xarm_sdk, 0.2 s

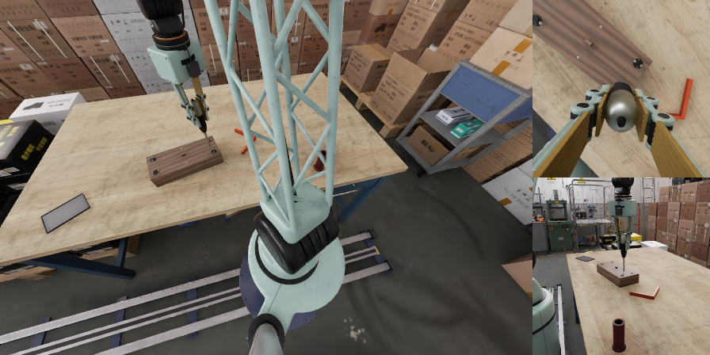R 532 -220 237, 2 0 -100, 0 -100 0, 35. Base. Camera 16 148 668, 29 -49 -82, -86 -51 0
arm.set_servo_cartesian([532.0, -220.3, 237.2, 179.7, -1.0, 0.2])
arm.set_gripper_position(169)
base.move(0.0, 0.0, 0.0)

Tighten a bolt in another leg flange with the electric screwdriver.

arm.set_servo_cartesian([540.4, -218.8, 235.2, 178.8, 2.5, 0.1])
arm.set_gripper_position(112)
base.move(0.1, 0.1, 0.0)
